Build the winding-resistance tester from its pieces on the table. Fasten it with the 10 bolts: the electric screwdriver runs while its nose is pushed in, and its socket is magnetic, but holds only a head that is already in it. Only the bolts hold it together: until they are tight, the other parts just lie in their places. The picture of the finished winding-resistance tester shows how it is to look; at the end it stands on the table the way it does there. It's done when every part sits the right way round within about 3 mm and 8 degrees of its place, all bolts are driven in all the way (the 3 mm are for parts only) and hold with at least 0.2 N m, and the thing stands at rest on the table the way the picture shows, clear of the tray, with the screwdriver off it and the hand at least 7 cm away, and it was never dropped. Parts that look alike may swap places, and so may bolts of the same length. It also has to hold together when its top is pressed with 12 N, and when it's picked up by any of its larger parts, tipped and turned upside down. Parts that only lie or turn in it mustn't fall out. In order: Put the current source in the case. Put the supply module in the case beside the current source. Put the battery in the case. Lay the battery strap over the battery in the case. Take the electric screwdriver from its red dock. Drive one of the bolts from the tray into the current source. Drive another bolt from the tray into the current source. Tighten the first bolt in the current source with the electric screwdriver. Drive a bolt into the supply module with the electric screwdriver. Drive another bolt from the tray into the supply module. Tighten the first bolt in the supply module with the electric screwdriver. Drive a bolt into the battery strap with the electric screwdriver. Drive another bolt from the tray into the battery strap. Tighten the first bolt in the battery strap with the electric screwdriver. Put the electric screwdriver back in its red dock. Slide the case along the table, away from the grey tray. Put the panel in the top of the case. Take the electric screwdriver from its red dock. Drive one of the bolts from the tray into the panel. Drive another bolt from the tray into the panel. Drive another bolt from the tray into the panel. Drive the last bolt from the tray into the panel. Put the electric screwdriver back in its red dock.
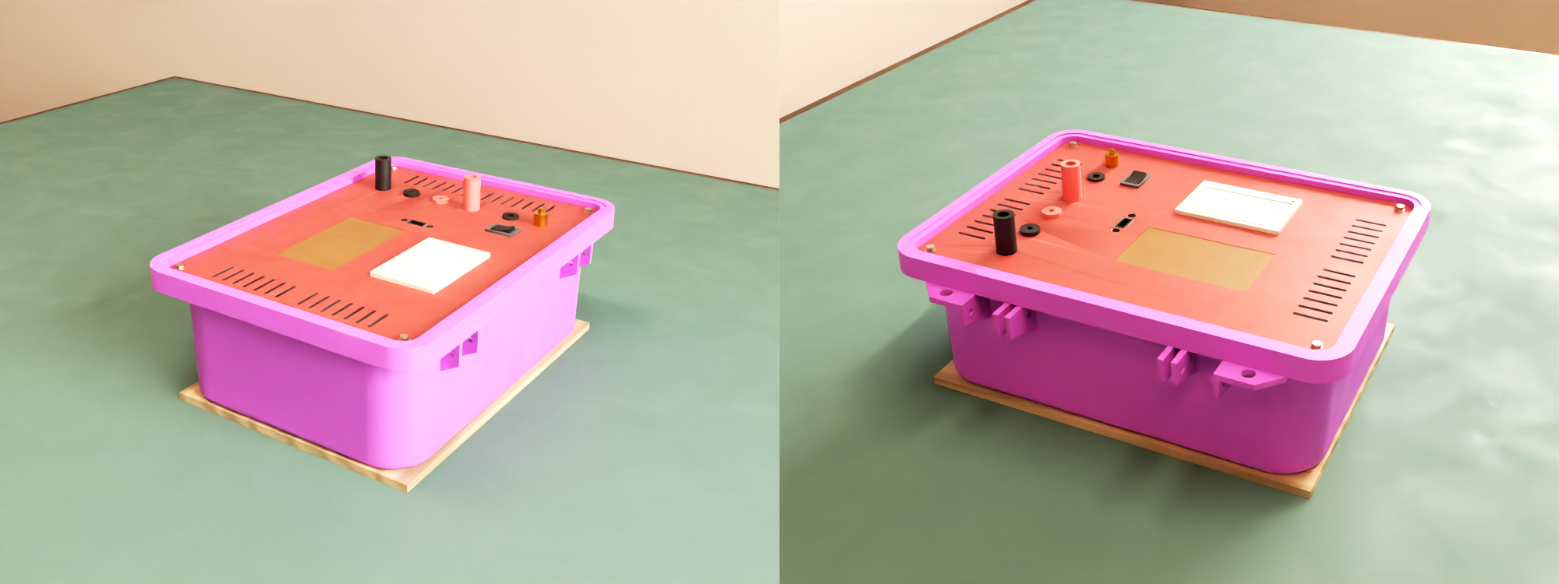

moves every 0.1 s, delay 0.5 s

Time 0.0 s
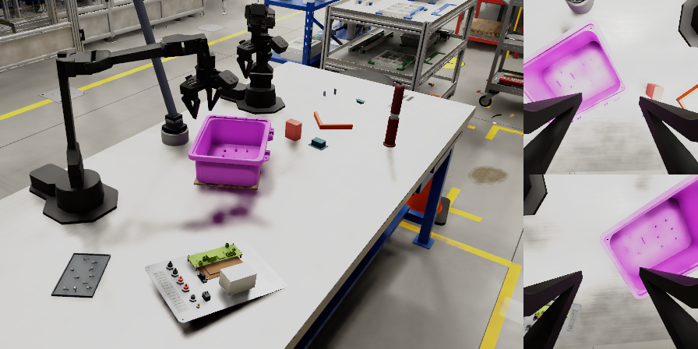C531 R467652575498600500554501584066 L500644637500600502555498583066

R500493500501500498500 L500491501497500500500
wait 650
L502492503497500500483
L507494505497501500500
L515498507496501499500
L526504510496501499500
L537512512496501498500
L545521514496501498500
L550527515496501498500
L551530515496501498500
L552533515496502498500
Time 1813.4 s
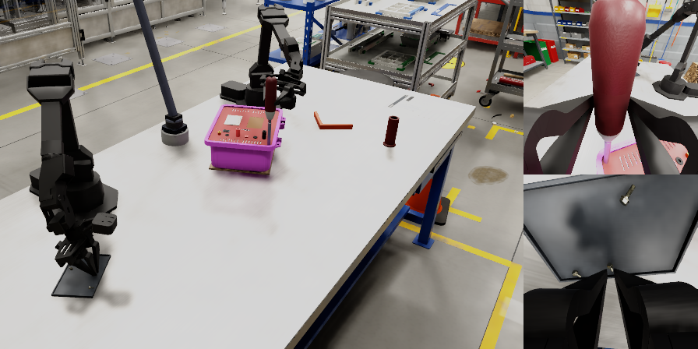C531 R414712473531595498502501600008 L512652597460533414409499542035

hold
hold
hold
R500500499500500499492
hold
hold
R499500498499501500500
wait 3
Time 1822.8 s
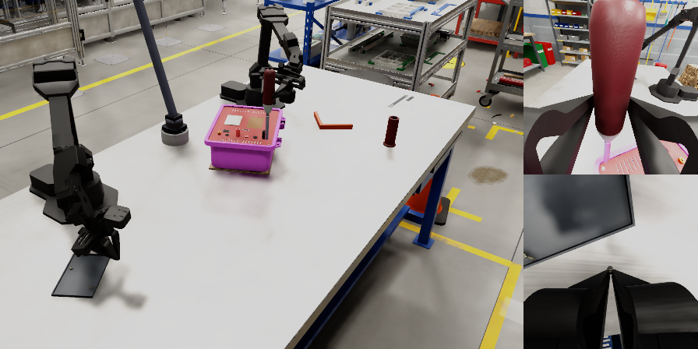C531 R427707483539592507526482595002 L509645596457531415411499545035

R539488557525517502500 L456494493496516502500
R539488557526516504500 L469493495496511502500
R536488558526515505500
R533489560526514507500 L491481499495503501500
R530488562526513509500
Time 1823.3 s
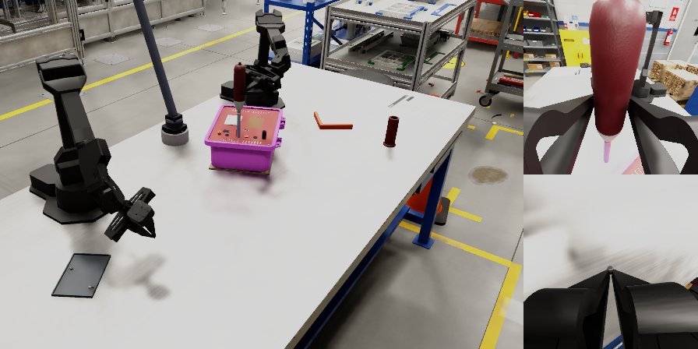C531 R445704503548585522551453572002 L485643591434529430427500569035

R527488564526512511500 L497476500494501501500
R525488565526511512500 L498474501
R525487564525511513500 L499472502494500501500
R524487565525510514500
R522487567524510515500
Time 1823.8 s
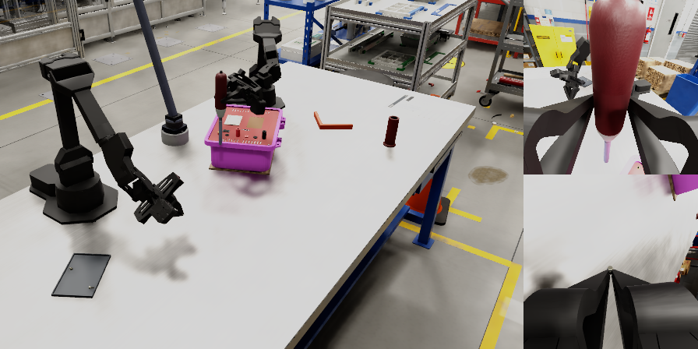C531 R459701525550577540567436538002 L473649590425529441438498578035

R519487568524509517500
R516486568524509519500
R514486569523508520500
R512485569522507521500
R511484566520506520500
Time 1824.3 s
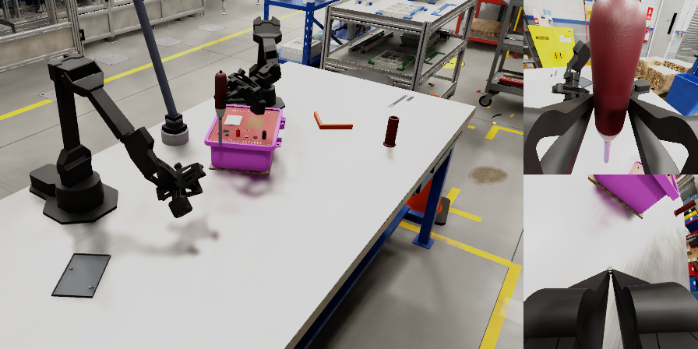C531 R468699550545568558582443502002 L473648590424529442439499579035

R509482560518505518500
R507478546514504513500
R506474532511503507500
R505475519
R505478510
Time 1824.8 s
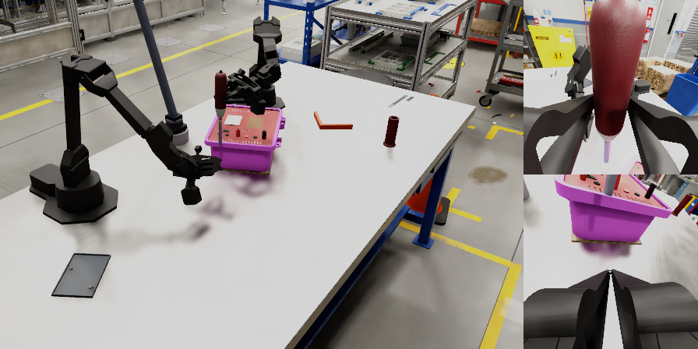C531 R474696576537557573593472475002 L473648590424529442439499579035

hold
R504483503501500497500
hold
hold
hold
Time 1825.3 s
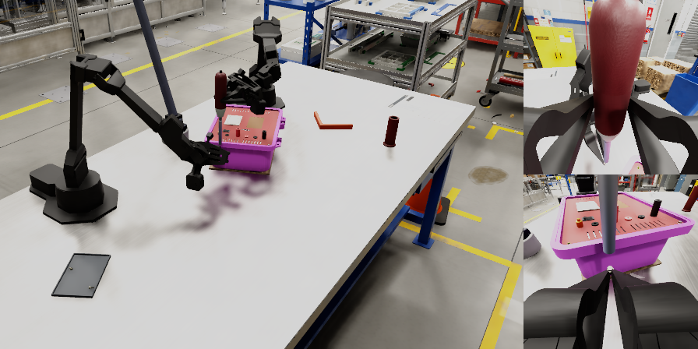C531 R476692593530550581594497467002 L473648590424529442439499579035

hold
hold
hold
hold
hold
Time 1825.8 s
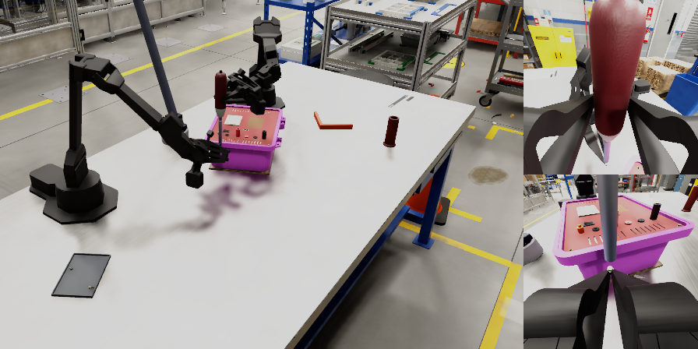C531 R476691593530549581594498466002 L473648590424529442439499579035

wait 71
R504487502
R504485501 L500475503
R505483500 L500477502495500501500
R506479499 L500479502496500501500
R507478498 L500482502
R507479498 L500482502497500501500
hold
R506484498
R506485498 L500482502
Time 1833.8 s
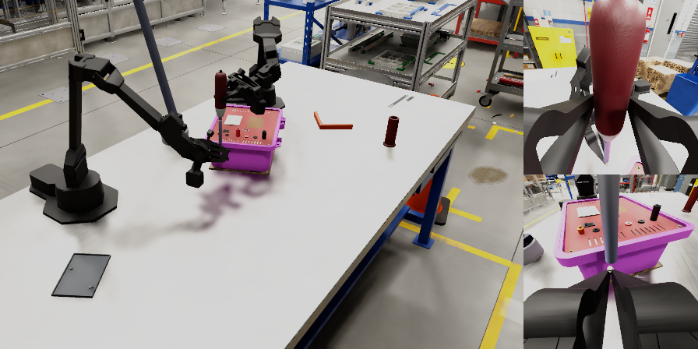C531 R476690593530549582594498466002 L473648590424529442439499579035

hold
hold
hold
hold
hold
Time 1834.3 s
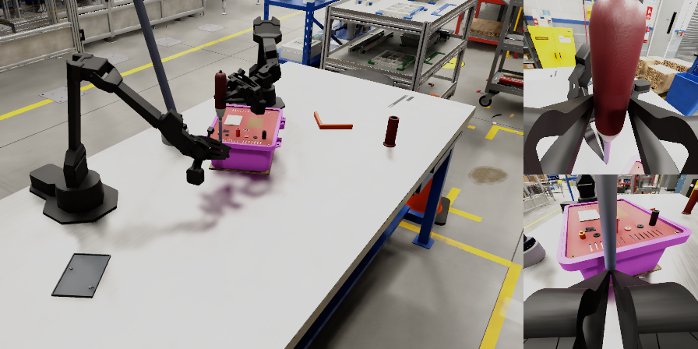C531 R476688593529549582594498467002 L473648590424530442439499579035

hold
R505488498
R504490498
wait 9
R503490498
R503489499
R503488499
R503486500
R503485500
R502483500
R502482501
R502480502
R503478502
R503477502
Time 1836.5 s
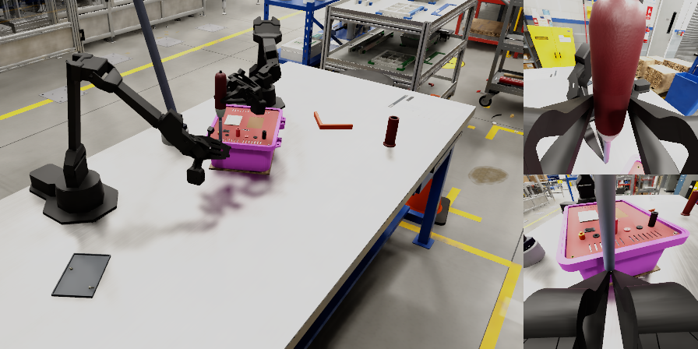C531 R476687593530549582594497467002 L473649590424530442439499579035

R503477503
R504477503
hold
hold
hold
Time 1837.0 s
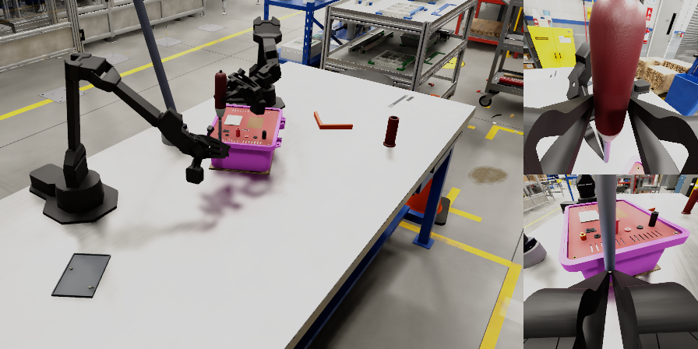C531 R476687593529550581594498467002 L473648590424529442439499579035

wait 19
R504477504
R504476504
hold
R503476504
hold
hold
R504477504
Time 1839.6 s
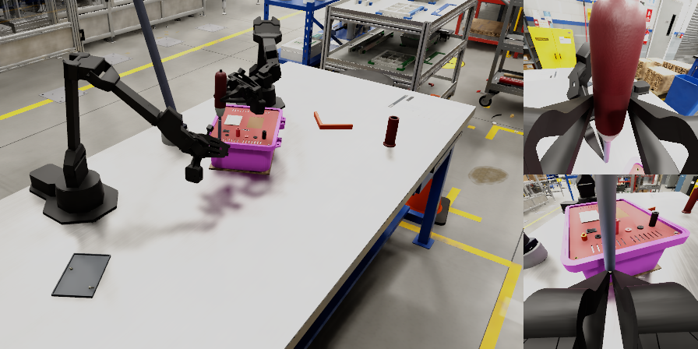C531 R475686593529551581594499467002 L473648590424528442439498579035

hold
hold
hold
hold
hold
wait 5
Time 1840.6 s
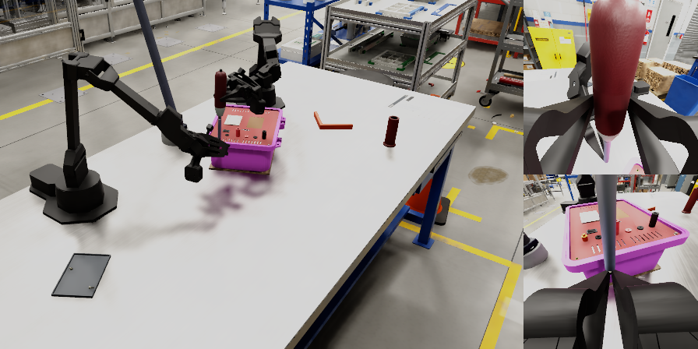C531 R475686593529551581594499467002 L473647590424528442439498579035

hold
hold
hold
hold
hold
hold
hold
hold
hold
R504477504
hold
R504476504
hold
R503476504
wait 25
R503476504
hold
hold
hold
hold
hold
hold
hold
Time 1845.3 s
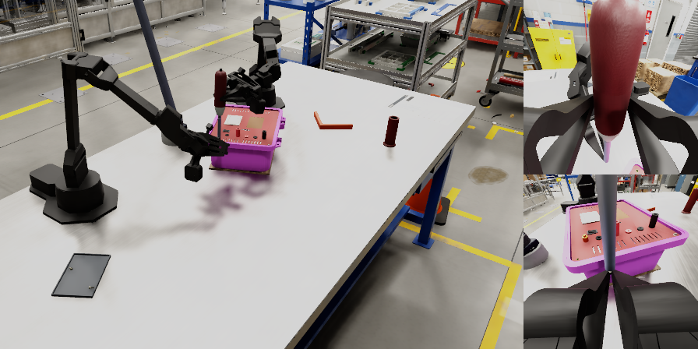C531 R475685593529551581594499467002 L473647590424528442439498579035

hold
hold
hold
hold
hold
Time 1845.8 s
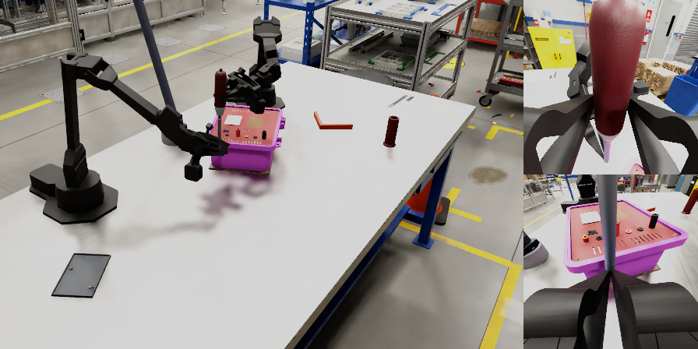C531 R475685593529551581594499467002 L473647590424528442439498579035

hold
hold
hold
hold
hold
hold
hold
hold
hold
hold
hold
hold
hold
hold
hold
hold
hold
hold
hold
hold
hold
hold
hold
hold
hold
hold
hold
hold
hold
hold
hold
hold
hold
hold
hold
hold
hold
L501487501
hold
hold
hold
hold
hold
hold
hold
hold
hold
hold
hold
hold
hold
hold
hold
hold
L501487501
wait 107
R504480505
R504481505
hold
R505482506
R505483506
hold
hold
hold
hold
hold
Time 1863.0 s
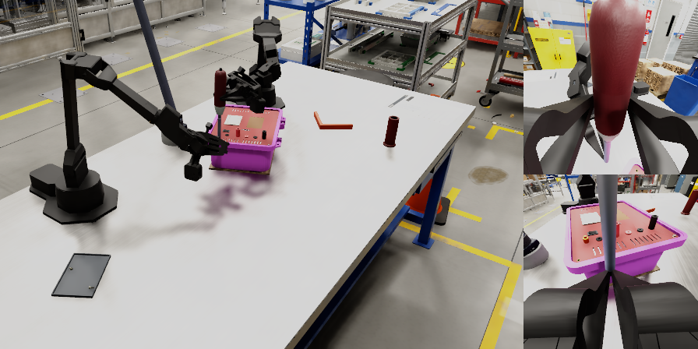C531 R475685592530551581594498467002 L473647590424528442439498579035

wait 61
R504484506
R504487505
R503491504
R503494503
R502498502
R501501502
R500504500
R500507499
R500507498
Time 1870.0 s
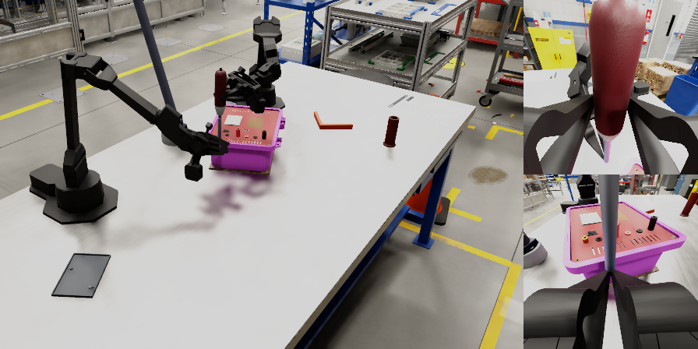C531 R475685593530551581594496467002 L473647590424528442439498579035

R501504498
hold
hold
hold
R502497498
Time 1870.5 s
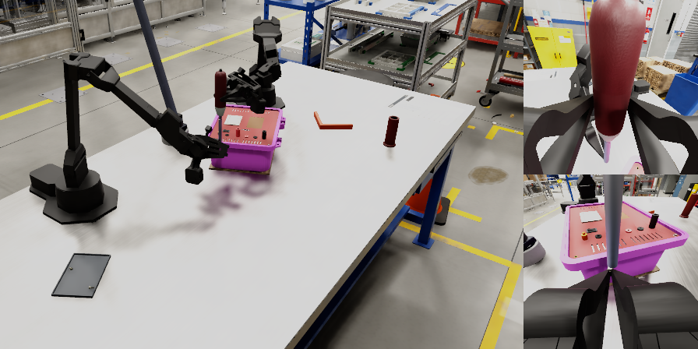C531 R475687593531549582594495467002 L473647590424529442439499579035

hold
hold
hold
hold
hold
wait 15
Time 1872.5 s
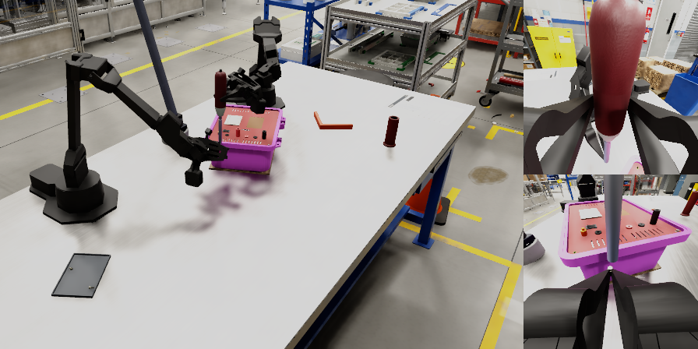C531 R475689593531549582594496467002 L473648590424529442439499579035

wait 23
R502496499502500498500
R503497499504500498500
R503498500507501499500
R502500500510501499500
R502500501512502499500
R502499501513502499500
R503497500512502499500
R503495499511502498500
R503491499
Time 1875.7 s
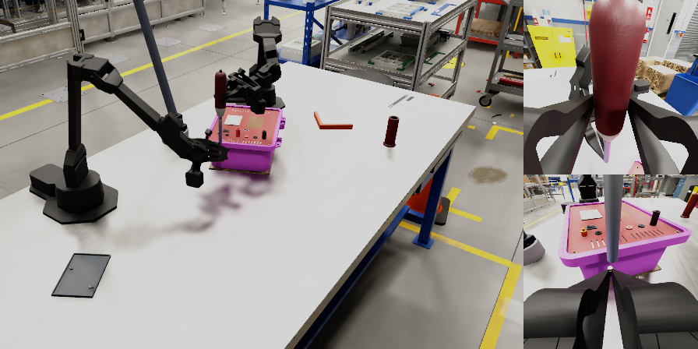C531 R475689593531546583594496467002 L473648590424529442439499579035

R503488498505502498500
hold
R502490498
hold
hold
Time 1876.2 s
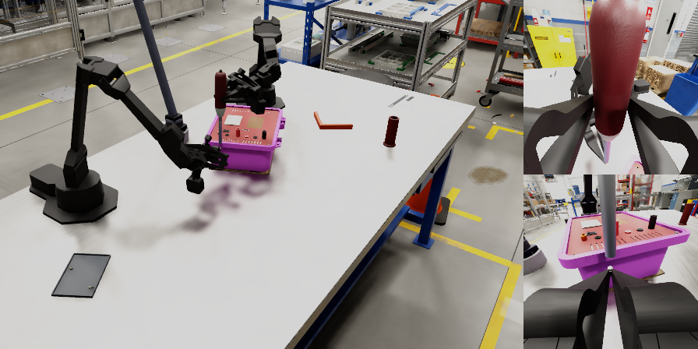C531 R475690594532534589594500466002 L473648590424529442439499579035

hold
hold
hold
hold
hold
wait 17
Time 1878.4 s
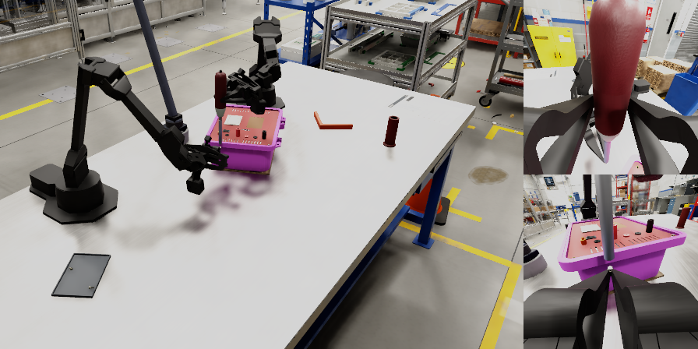C531 R476689594533530589594500465002 L473648590424530442439499579035

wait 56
R503490499
R503488501
R503486502
R503483503 L499481502
R503482505501500497500 L499481502496500501500
R503483505
hold
hold
hold
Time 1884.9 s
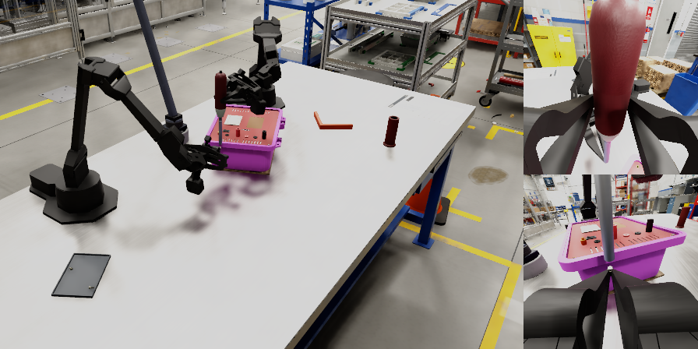C531 R475689593533531589594501465002 L473649590424530442439498579035

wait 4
R504486502
R506485500
R507484498
R507484498
hold
hold
hold
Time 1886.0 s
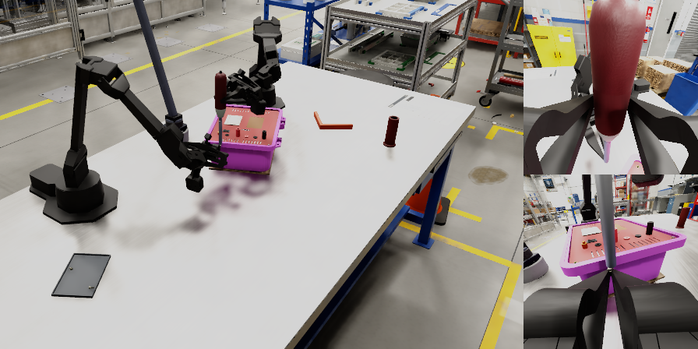C531 R475688594533530589593502464002 L473649590424530442439499579035

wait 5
R504486498
hold
R503486499
R502486499
R503484499
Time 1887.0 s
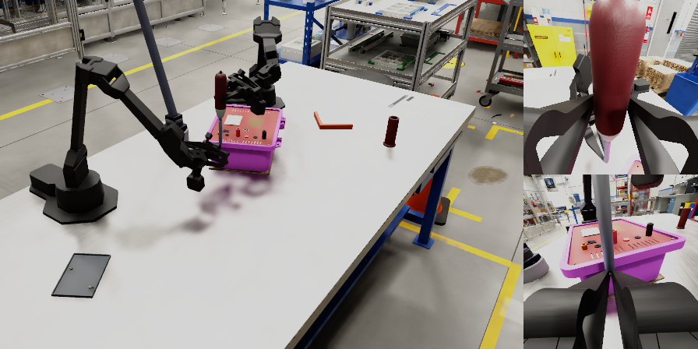C531 R476687594533531589594502465002 L473649590424530442439499579035

R503482499
R504480499
R504478499
R505476499
R507475500
R507475500
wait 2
R508476500
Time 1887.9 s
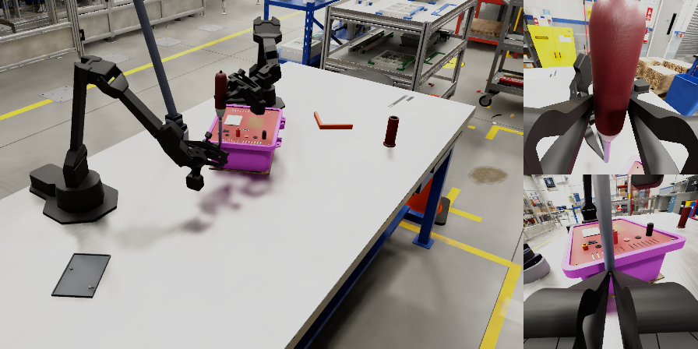C531 R475686594532532589594503465002 L473648590424529442439498579035

hold
hold
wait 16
R507475501
R507473501
R506472501
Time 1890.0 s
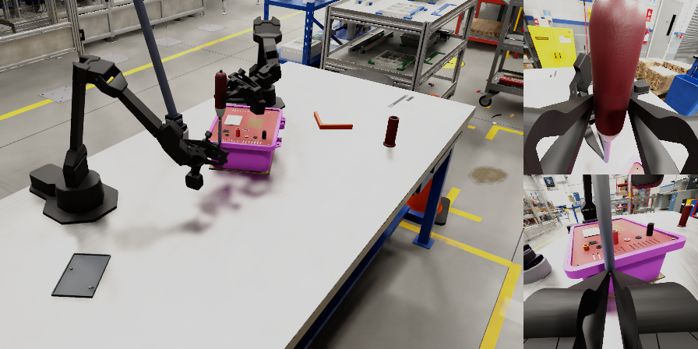C531 R475686594532532589594504465002 L473648590424529442439498579035

R506472501
R506471502
R506471502
R505472502
hold
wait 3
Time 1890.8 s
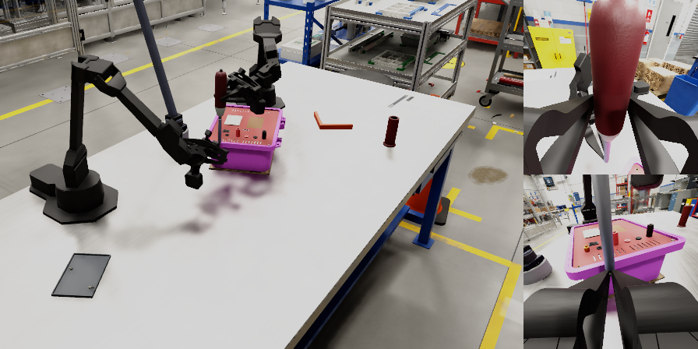C531 R475685593532533589594504465002 L473648590424528442439498579035

hold
hold
hold
hold
hold
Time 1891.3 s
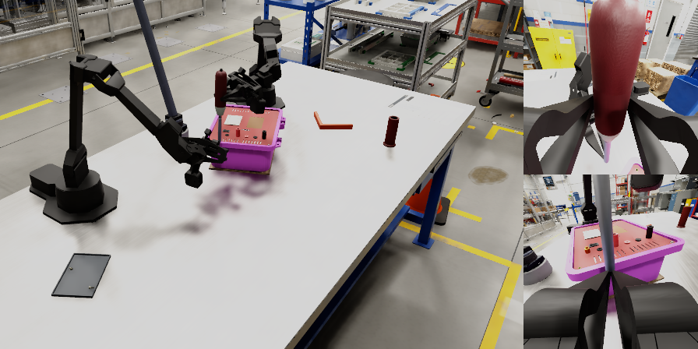C531 R475684593532533589594504465002 L473647590424528442439498579035

hold
hold
hold
hold
hold
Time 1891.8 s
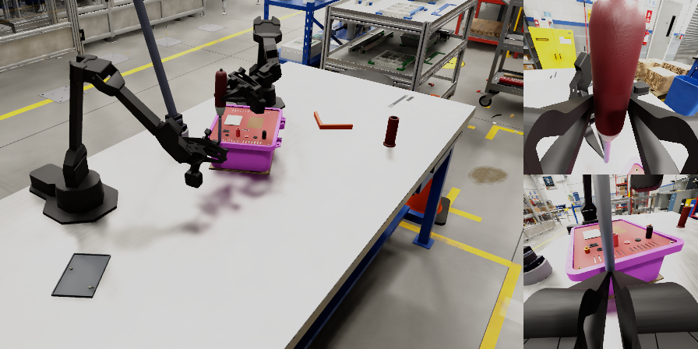C531 R475684593532533589594504465001 L473647590424528442439498579035

hold
hold
hold
hold
hold
hold
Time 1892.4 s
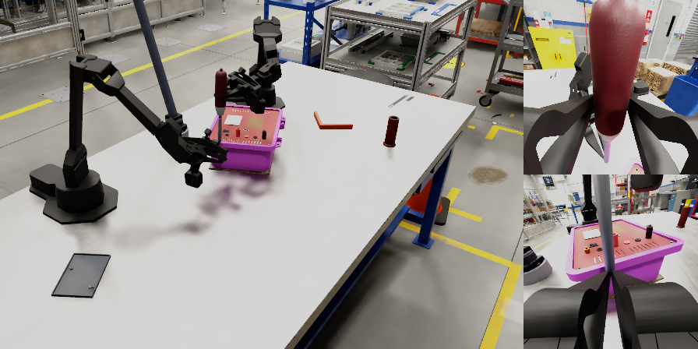C531 R475684593532533589594503465001 L473647590424528442439498579035

hold
hold
hold
hold
hold
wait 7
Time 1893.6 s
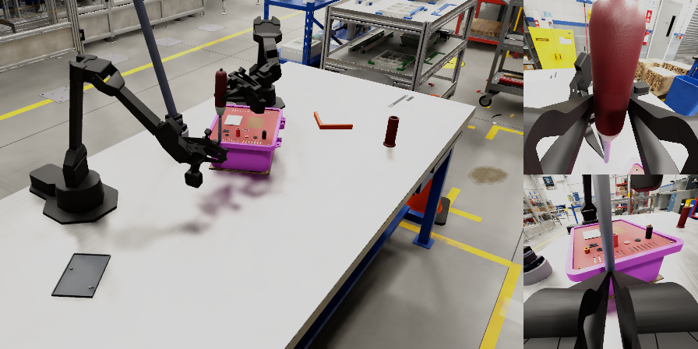C531 R475684593532533589594503465001 L473647590424528442439498579035

hold
hold
hold
hold
hold
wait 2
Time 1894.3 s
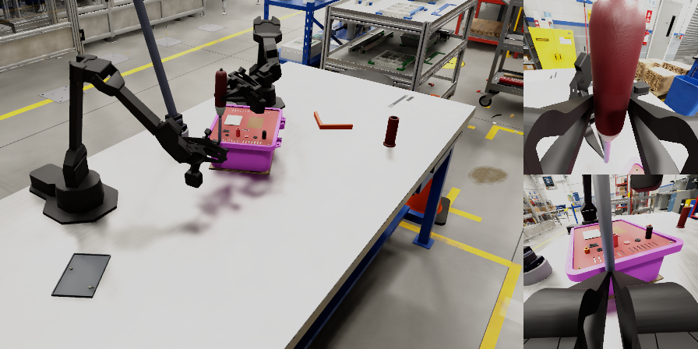C531 R475684593532533589594503465001 L473647590424528442439498579035

hold
hold
hold
hold
hold
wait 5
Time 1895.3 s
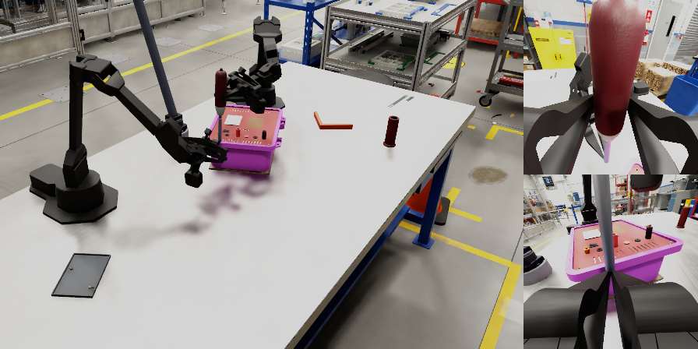C531 R475684593532533589594503465001 L473647590424528442439498579035

hold
hold
hold
hold
hold
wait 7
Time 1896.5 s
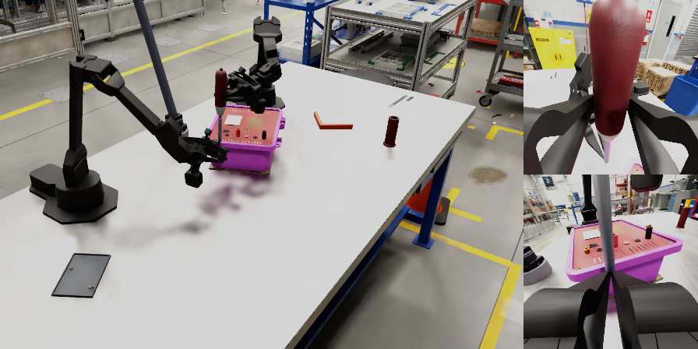C531 R475684593532533589594503465001 L473647590424528442439498579035

hold
hold
hold
hold
hold
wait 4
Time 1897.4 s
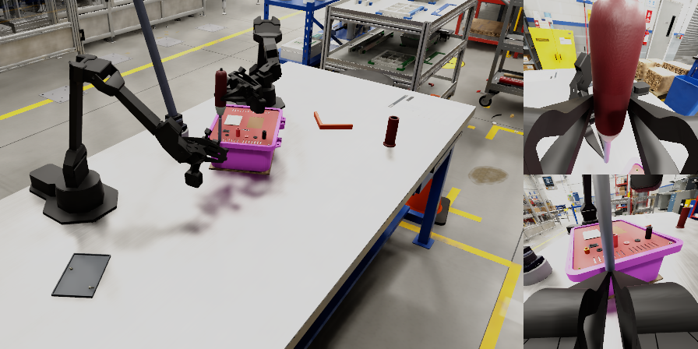C531 R475684593532533589594503465001 L473647590424528442439498579035

hold
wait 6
R505476503503500494517
R504481502502500495500
R503488501501500497500
R502491500
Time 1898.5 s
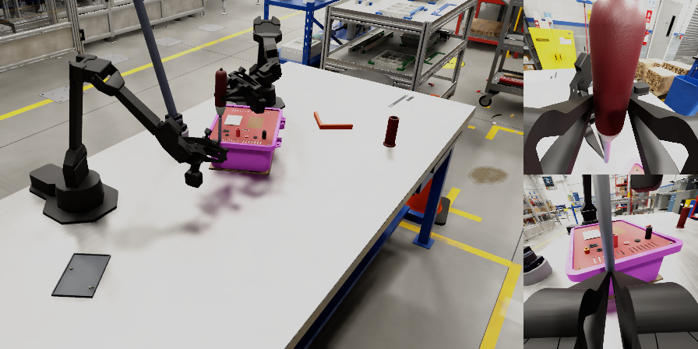C531 R475684593532533589594503465001 L473647590424528442439498579035

R502494500500500498500
hold
hold
hold
hold
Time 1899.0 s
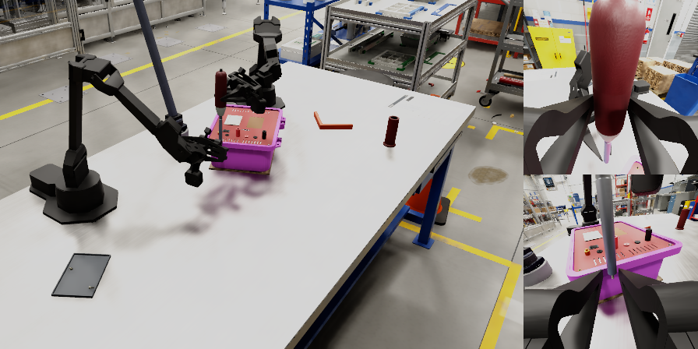C531 R475683593532532589594503465018 L473647590424529442439499579035

hold
hold
hold
hold
hold
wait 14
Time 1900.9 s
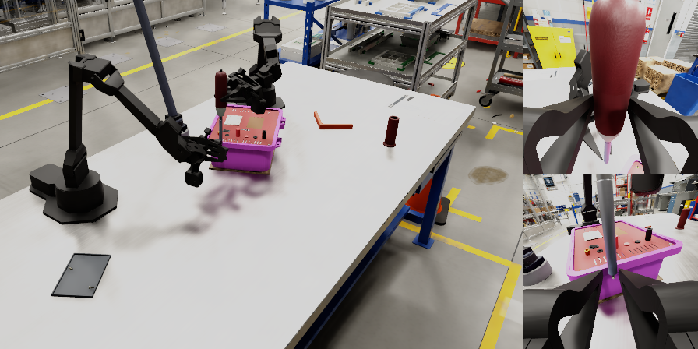C531 R475683593532532589594503465018 L473648590424529442439499579035

hold
hold
hold
hold
hold
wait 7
